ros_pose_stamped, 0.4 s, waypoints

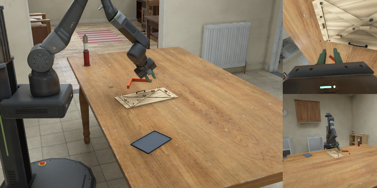R 603 156 841, 39 48 -79, -78 -27 -56, 24. Base. Camera 490 -1420 1420, 3 92 -39, 100 -3 0
pose: {position: {x: 0.6025, y: 0.1561, z: 0.8411}, orientation: {x: -0.797, y: 0.507, z: -0.038, w: 0.325}}
gripper: {position: 0.0242}
base: {forward: 0.0000, left: 0.0000, turn_left: 0.000}

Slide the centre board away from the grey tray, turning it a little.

pose: {position: {x: 0.5863, y: 0.1498, z: 0.8439}, orientation: {x: -0.914, y: 0.327, z: -0.077, w: 0.226}}
base: {forward: 0.0001, left: -0.0001, turn_left: 0.000}
